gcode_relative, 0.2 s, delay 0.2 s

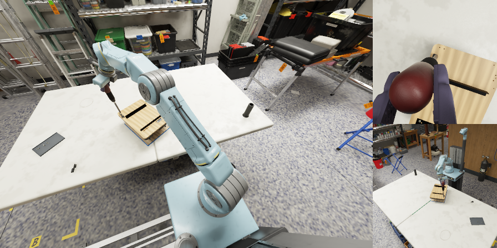R 708 365 310, 26 40 -88, 85 -53 0, 34. Base. Camera 11 159 707, 59 -21 -78, -34 -94 0

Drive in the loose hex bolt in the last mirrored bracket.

G91 G1 X-0.1 Y-0.8 Z-0.9 A0.0 B0.0 C0.0 S25.8
